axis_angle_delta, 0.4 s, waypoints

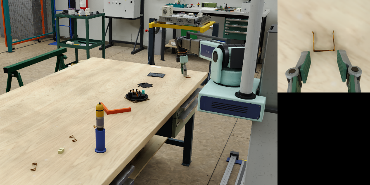R 461 -621 788, -13 -9 -99, -52 85 -1, 44. Base. Camera -197 1681 1488, 38 -86 -34, -91 -41 2

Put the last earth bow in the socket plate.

position: 0.0 0.1 -1.1; rotation: -0.23 -0.39 0.89 0.4
